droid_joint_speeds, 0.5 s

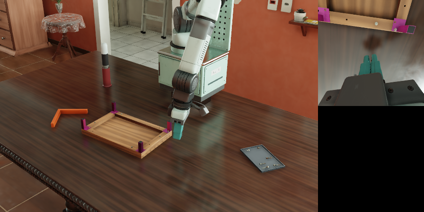R joints -54 56 -23 106 32 26 77, 388 224 61, 5 -9 -99, -92 -39 -1, 6. Camera 1365 983 815, -67 -58 -46, -65 76 0

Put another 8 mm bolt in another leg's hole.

[0.94, -0.08, 0.43, -0.03, 0.36, 0.06, -0.60, 0.96]
